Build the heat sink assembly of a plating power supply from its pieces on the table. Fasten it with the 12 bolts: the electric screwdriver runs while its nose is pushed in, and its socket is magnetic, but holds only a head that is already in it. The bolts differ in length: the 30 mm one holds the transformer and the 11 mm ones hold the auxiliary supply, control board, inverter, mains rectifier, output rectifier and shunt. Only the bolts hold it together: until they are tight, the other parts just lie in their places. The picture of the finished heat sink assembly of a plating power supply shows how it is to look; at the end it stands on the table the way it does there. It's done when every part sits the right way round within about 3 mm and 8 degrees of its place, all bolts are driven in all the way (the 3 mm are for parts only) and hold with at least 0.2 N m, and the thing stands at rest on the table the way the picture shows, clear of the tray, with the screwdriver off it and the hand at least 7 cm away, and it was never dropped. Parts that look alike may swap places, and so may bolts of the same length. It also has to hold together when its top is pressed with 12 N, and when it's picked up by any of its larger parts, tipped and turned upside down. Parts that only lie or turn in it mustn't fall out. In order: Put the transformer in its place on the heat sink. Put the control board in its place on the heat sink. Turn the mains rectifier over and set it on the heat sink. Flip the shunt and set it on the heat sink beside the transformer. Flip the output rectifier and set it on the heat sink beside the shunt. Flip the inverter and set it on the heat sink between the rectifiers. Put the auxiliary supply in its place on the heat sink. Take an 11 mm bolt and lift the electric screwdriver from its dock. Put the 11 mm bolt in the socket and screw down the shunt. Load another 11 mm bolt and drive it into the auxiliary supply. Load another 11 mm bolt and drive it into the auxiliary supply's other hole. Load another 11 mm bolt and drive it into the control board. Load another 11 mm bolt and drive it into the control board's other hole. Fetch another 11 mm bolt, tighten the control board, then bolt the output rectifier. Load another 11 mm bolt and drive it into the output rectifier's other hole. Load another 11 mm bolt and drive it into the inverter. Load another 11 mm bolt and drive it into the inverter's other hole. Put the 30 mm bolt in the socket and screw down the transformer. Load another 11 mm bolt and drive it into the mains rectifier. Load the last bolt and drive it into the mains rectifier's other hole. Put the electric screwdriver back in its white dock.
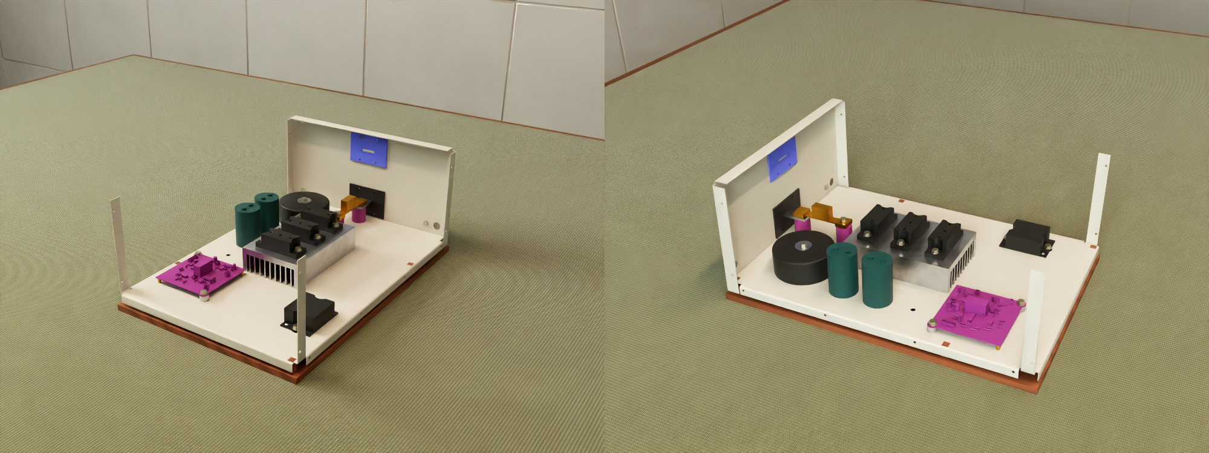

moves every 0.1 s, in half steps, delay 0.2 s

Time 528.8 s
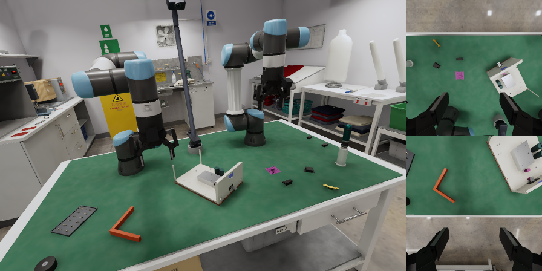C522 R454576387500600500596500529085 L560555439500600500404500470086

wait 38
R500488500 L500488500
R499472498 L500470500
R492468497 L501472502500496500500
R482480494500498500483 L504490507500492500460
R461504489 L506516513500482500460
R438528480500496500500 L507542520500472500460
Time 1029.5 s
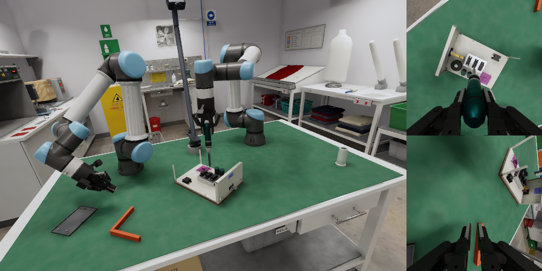C522 R385627424562577513578439489012 L496583457499600499404499527030

R475506495481470514500 L498518501
R473506494482470513500 L498512501
R475506493483470514500 L500508500
R475506493483468514500 L500504500
R473506494483468514500
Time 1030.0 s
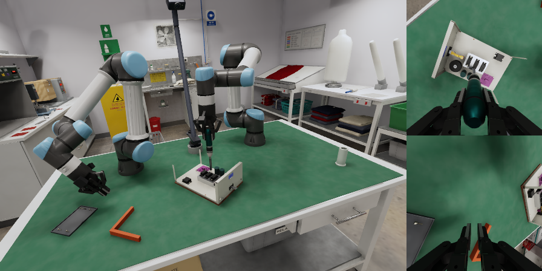C522 R378629422548587513583450523012 L496589458499600499404499527030

R473508494486468515500
R473508494486466515500
R473508494488466513500
R473508494489466515500
R475510493489466515500
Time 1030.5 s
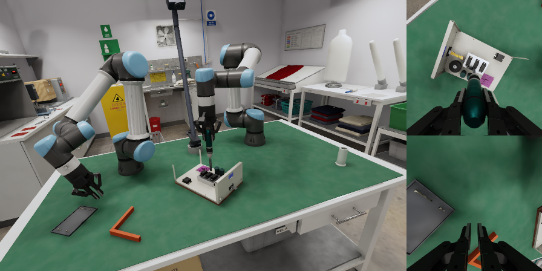C522 R371631421533594513576466555012 L496590458499600499404499527030

R475510493491466514500
R473512494492466515500
R472514492493464517500
R475518493496466514500
R479524494496472511500
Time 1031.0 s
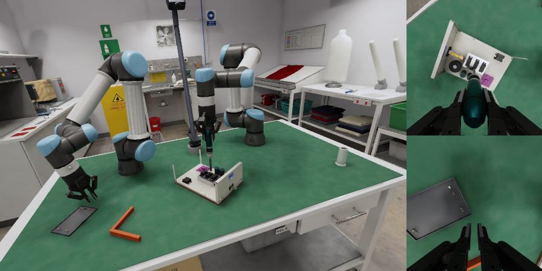C522 R364634419517598512558481579012 L496590458499600499404499527030

R485528498497480508500
R492532499
R499530498500498503500
R501522502
R501512502498500501500
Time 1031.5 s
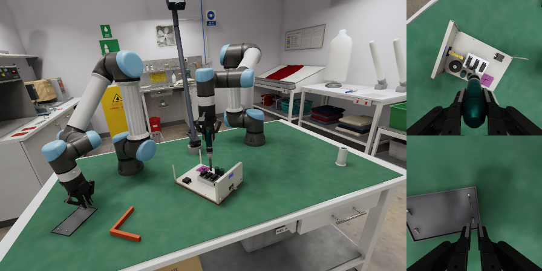C522 R358640417505599511540487591012 L496590458499600499404499527030

R500504500
hold
hold
hold
hold
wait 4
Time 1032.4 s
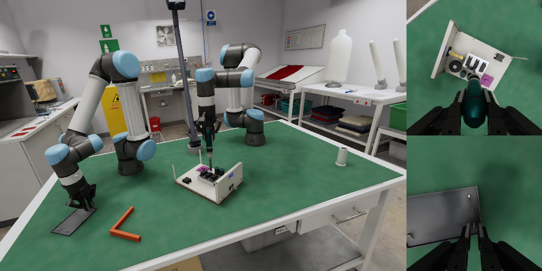C522 R359644417504599511540488591012 L496590458499600499404499527030

hold
hold
hold
hold
hold
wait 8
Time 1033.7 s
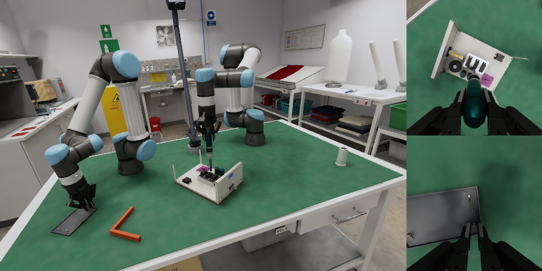C522 R359644417504599511540488591012 L496590458499600499404499527030

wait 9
R500502500 L500500500
R500504500500498500500 L502502499
R500508500 L502504499
R500508500500498500500 L500506500
R500506500 L500506500
R500504500 L500504500
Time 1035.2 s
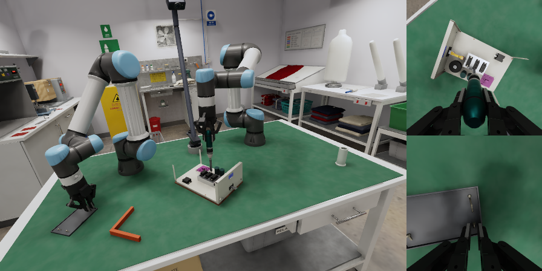C522 R359645417504599511539488591012 L496591457499600499404499527030

R500504500 L501502502
L501502502
R500504500500500500495 L500502500
L499504498
L499504498
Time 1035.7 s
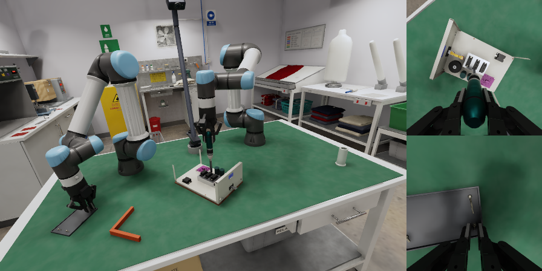C522 R359645417504599511538488592012 L496592458499600499404499527030

L502502499
hold
R501502502500500500497
R500502500 L501500502
R496500498 L500500503
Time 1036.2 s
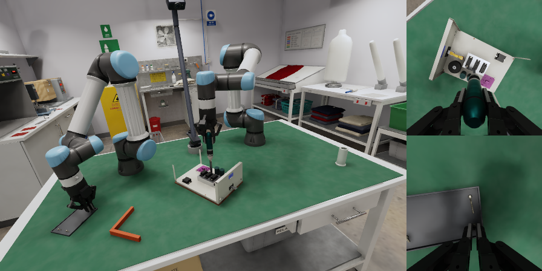C522 R359646417504599511538488592007 L496593457498600499404499527030

R493498495 L497500503
R492498494
R491498492 L497500497
R493500495 L500500497
R497502497 L502500496
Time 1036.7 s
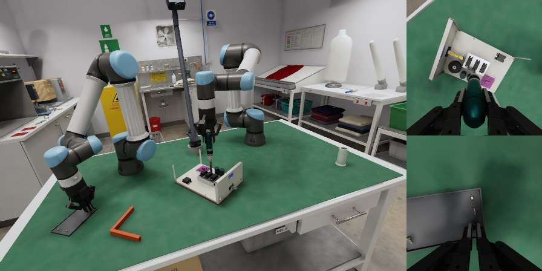C522 R358645417504599512538488592006 L496593458499600498404500527030

R500502500 L503500500
R500502500500500500505
hold
L498500501
hold
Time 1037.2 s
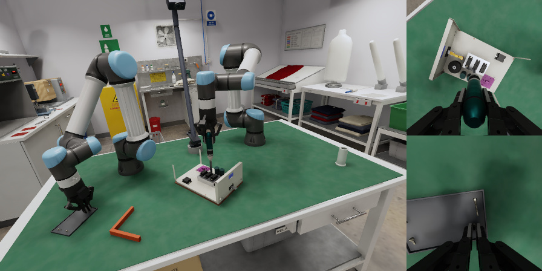C522 R357646416504599512538488592010 L496593457498600499404499527030

hold
hold
R500500500
R500492500
R500486500497500500503
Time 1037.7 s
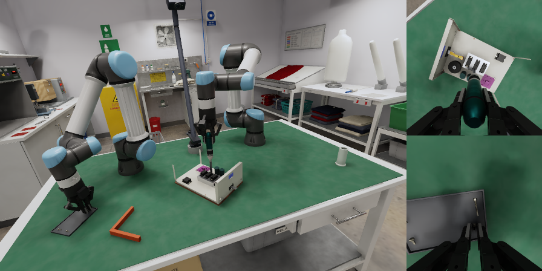C522 R357646416504599512538488592011 L496593457499600499404499527030

R504490499494500502503
R507498499488500505495
R509502498486500505500
R509502498486500505500
R507500499491500505500
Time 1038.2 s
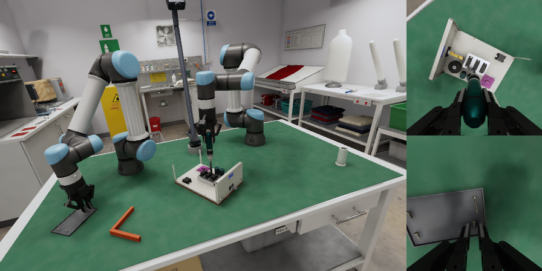C522 R357644416502600507539493592008 L496593457499600499404499527030

hold
hold
hold
hold
hold
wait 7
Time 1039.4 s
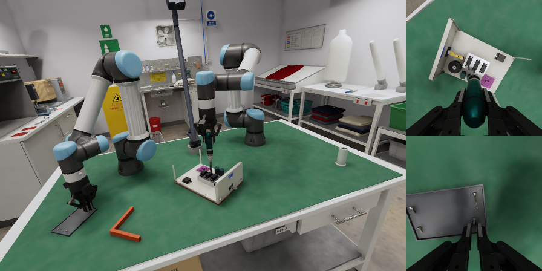C522 R359644416500600500539500592009 L496593457499600499404499527030

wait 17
R499504498500502500500 L500504500
R499508498500504500500 L500506500
R500510500 L500508500
R500508500 L500510500
R500506500
R500504500 L500508500
hold
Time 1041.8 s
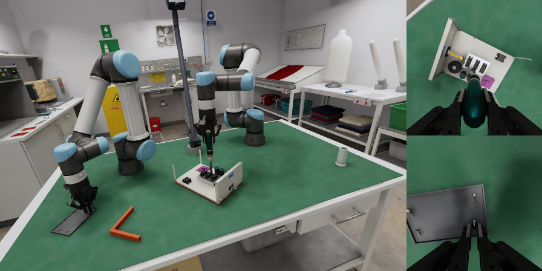C522 R359646415500600500540500592009 L496594457499600499404499527030

R500502500500500500495
R500502500500500500495
hold
hold
hold
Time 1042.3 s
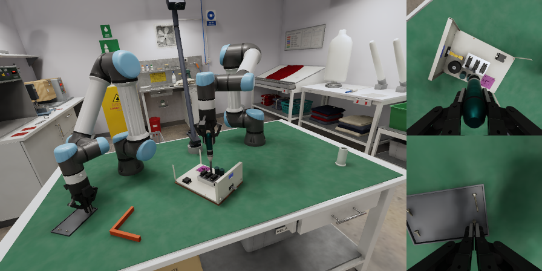C522 R359646415500600500540500592002 L496594457499600499404499527030

L500508500
hold
hold
hold
R500496500
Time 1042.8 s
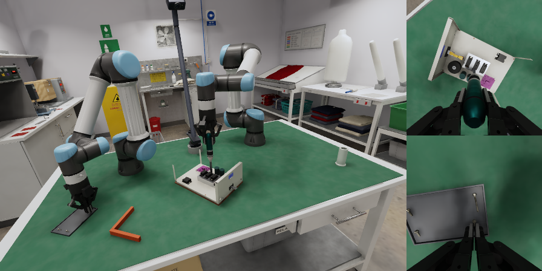C522 R359646415499600500540500592002 L496594457499600499404499527030

R500488500
R500480500 L500508500
R500480500
R500488500
hold
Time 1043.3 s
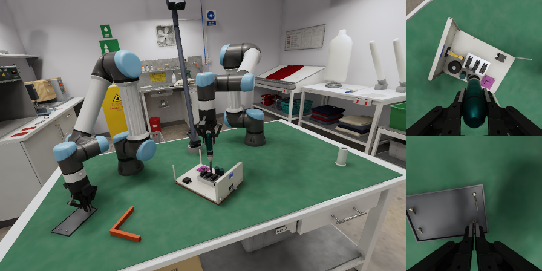C522 R359643415499600500540500592002 L496594457499600499404499527030

hold
hold
L500508500
hold
hold
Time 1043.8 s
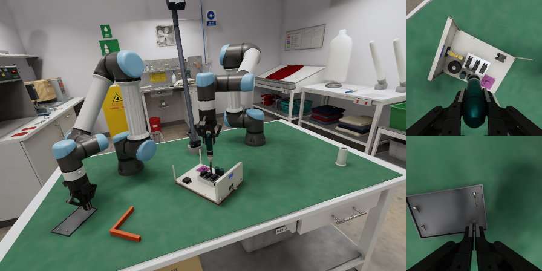C522 R359642415500600500540500592002 L496594457499600499404499527030

hold
hold
hold
L500508500
hold
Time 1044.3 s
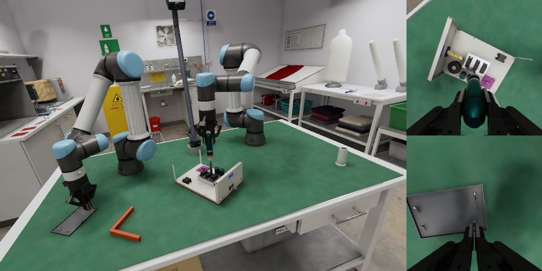C522 R359642415500600500540500592002 L496595457499600499404499527030

hold
hold
hold
L500508500
hold
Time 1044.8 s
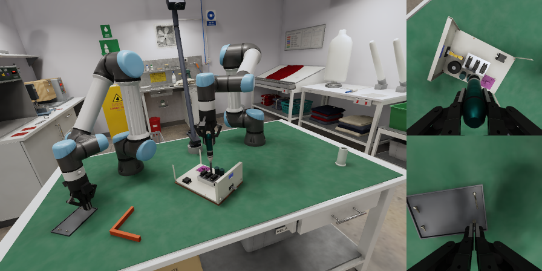C522 R359642415500600500540500592002 L496595457499600499404499527030

hold
hold
hold
hold
hold
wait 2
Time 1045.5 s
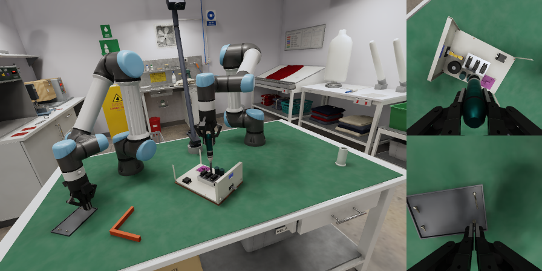C522 R359642415500600500540500592002 L496595457499600499404499527030

hold
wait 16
R500502500
R500510500
R498514501
R498512501
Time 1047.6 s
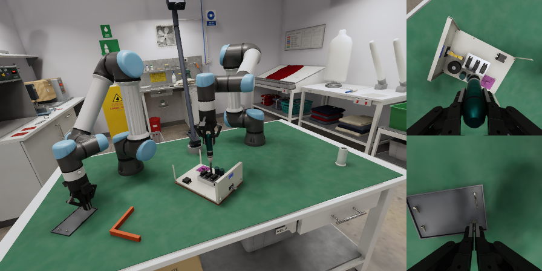C522 R359642415500600500540500592002 L496595457499600499404499527030

R500508500
R500506500
R500504500
hold
R500502500
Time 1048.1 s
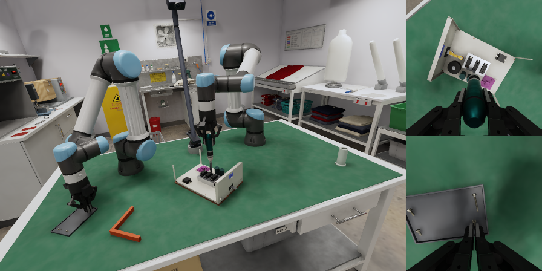C522 R358645415500600500540500592002 L496595457499600499404499527030

R500504500
R500504500500500500503
hold
hold
hold
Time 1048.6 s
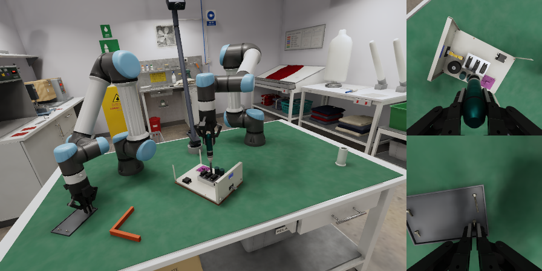C522 R358646415500600500540500592008 L496595457499600499404499527030

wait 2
R500498500
R500494500
R500490500
R500488500
R500492500
R500496500
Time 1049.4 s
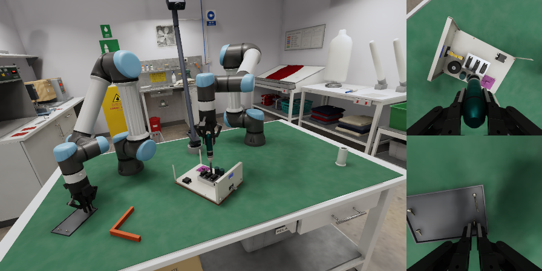C522 R358645415500600500540500592008 L496595457499600499404499527030

hold
hold
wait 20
R500506500
R498512501500502500500
R498512501
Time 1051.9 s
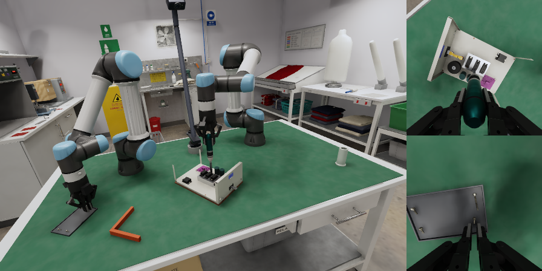C522 R358643415500600500540500592008 L496595457499600499404499527030

R500508500
R500506500
R500504500
R500502500
hold
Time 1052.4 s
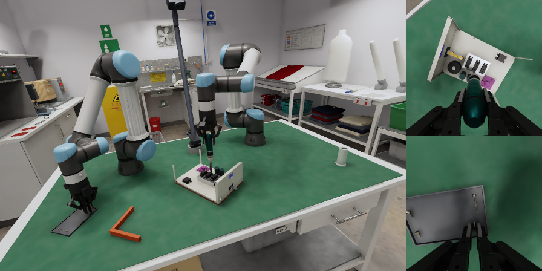C522 R358646416500600500541500591008 L496595457499600499404499527030

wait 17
R500502500500500500495
hold
hold
hold
hold
hold
hold
hold
R500498500
R500490500
R500482500
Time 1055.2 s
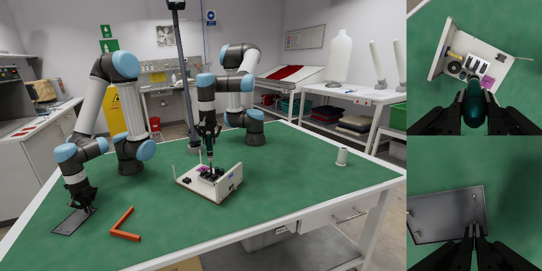C522 R358646416500600500541500591002 L496595457499600499404499527030

R500480500
R500486500
R500492500
hold
hold
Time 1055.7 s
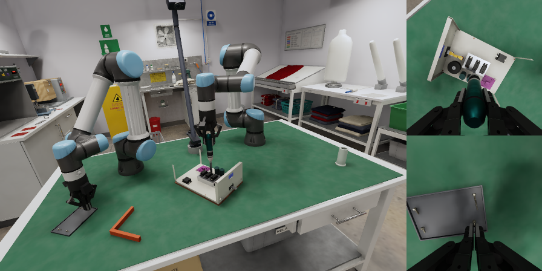C522 R358642416500600500541500591002 L496595457499600499404499527030

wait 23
L500506500
R503488500500502497500 L500496500
R507472502500508494500 L500484500
R513468502501518492500 L497472500
R521472506502526487500 L496458498500498500500
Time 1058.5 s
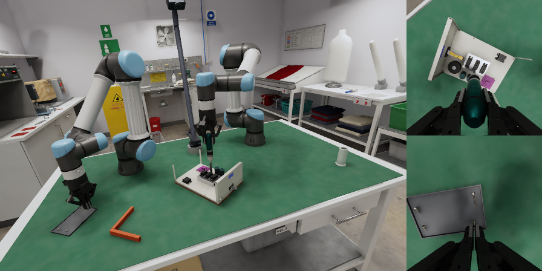C522 R359640416501600500542499591002 L496594457499600499404499527030

R526478509505530485500 L485456495500492500500
R528482508506532482500 L472458490500486500500
R527486506507534481500 L461462486500482500500
R527488506510532481500 L455466481500476500500
R528490508511532482500 L449470481500474500500
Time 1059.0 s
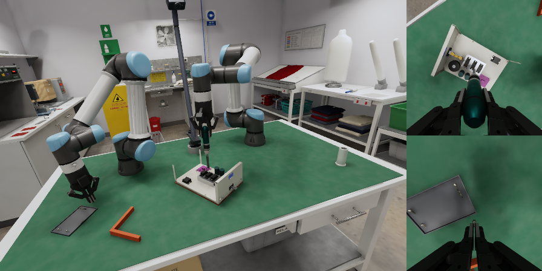C522 R365633417514599501564490576002 L492584456499600498402499520030

R528492508511532482500 L449476481501474502500
R527492506511534482500 L448478479501474502500
R527492506513532481500 L448480479500474500500
R528492508514532483500 L449480481500474500500
R526494509514530483500 L450482480498474501500
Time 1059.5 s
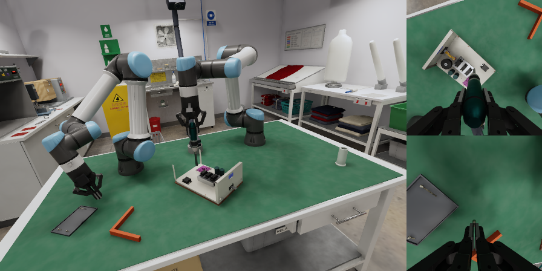C522 R373631419531595504581472551002 L478577451500600499400500495030

R525494507514530483500 L449482481500476503500
R527494506517530483500 L449482481500476500500
R528494508520530483500 L449482481500474500500
R528494508520530483500 L447482482500472500500
R527494506520528483500 L449480481498474501500
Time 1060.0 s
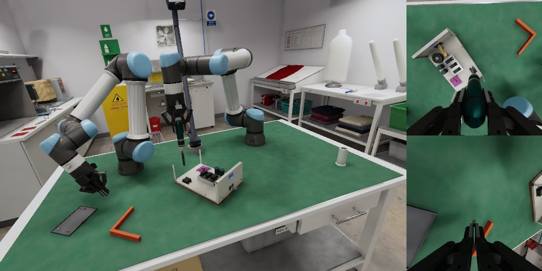C522 R380629421546588506586453521002 L463572445500600499404500471030

R525494507520526483500 L449482481500476500500
R526494509521526484500 L449482481501474502500
R528494508522526483500 L449484481501474502500
R528494508525526483500 L449484481498474501500
R527494506525526483500 L449486481499474498500
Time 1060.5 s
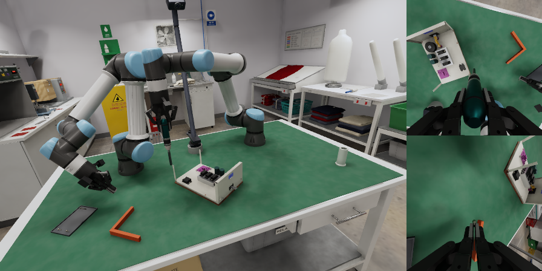C522 R388627424561579508579440488002 L449567440500600499415500448030

R525494507524524485500 L449488481500474500500
R525494507525524483500 L449492481500476500500
R527494506527522485500 L456498483500478500500
R528494508527522485500 L464506486500482500500
R528494508527522485500 L475514490501488502500
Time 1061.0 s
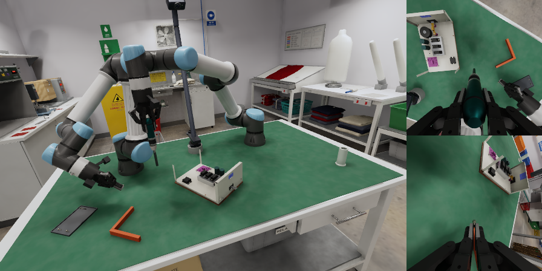C522 R395625425574567509563437455002 L435564435501600498430500429030

R525494507529520485500 L486518496500492500500
R525494507529518485500 L493518498
R528494508529518485500 L497516500
R529494509531518484500 L502512499
R528494508532516485500 L500508500
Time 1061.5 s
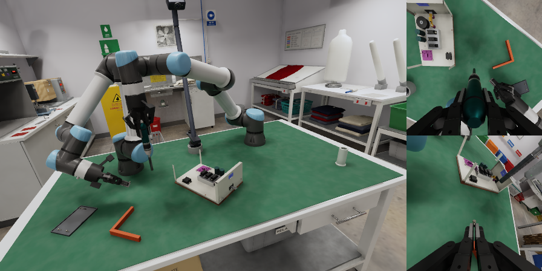C522 R403624427583554510544445429002 L430569433502600499436500423030

R528494508532514485500 L500502500
R531494508532514485500
R531494508532514485500
R531496508532512485500
R532496509532512485500
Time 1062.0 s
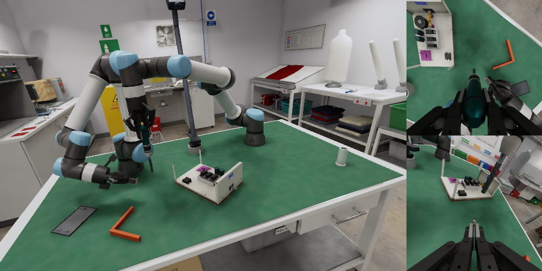C522 R411622430591539512526466410002 L431570433501600499436500423030

R533494508535510485500
R536496508534508487500
R538498507528506489500
R536500508519506491500
R532502506510504494500
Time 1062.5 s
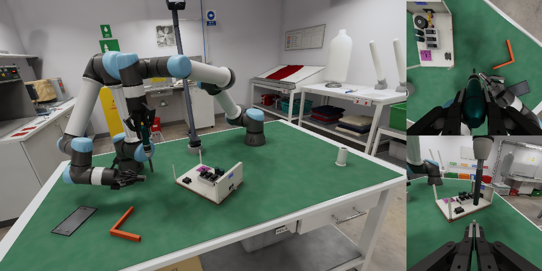C522 R420621432597523513515493401002 L431570433501600499436500423030

R525502505
R518502503502500499500
R511502501
hold
hold
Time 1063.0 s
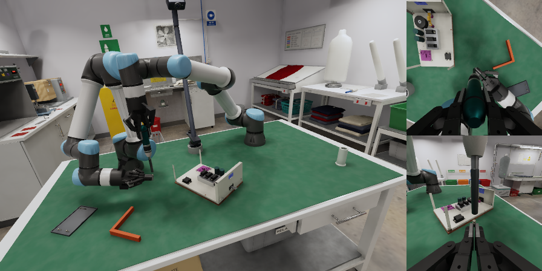C522 R428621433598518512513500401002 L431570433501600499436500423030

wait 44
L500500500
L498508501
L498514501
L498512501
L500506500
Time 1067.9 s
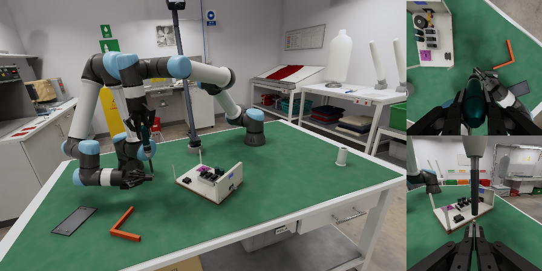C522 R428621433598518512512500401002 L430571433501600499436500423030

L500504500
L500502500
L500502500
hold
L500500500
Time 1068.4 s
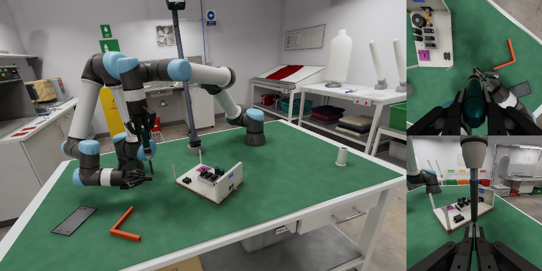C522 R428621433598518512512500401002 L430574433501600499436500423030

L500500500
hold
L500500500
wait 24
L500498500
L500498500501508502500
L502500499501520502500
L500500500498528501500
L501500502500528500500
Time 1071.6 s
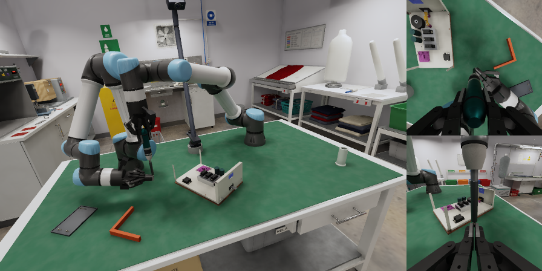C522 R428622433598518512513500401002 L430574433501600499433500426030

R500498500 L500500500500528500500
L500500500500528500500
L497498500500520500500
L499498498
L500498500500510500500
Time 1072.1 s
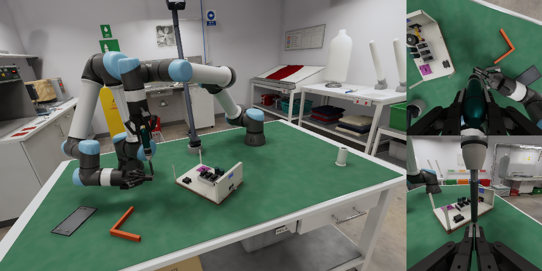C522 R428622433598518512512500401002 L430574433501600499416500446030

L501500502500520500500
L501500502500526500500
L500500500500526500500
L499500498500528500500
L499500498500528500500
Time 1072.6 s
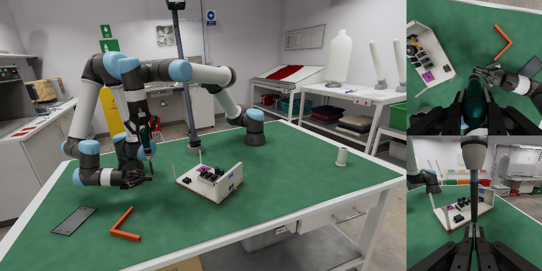C522 R428621433598518512512500401002 L431574433500600498408500461030

L500500500500528500500
L500500500500528500500
L500500500500528500500
L500498500501528502500
L500496500501528502500
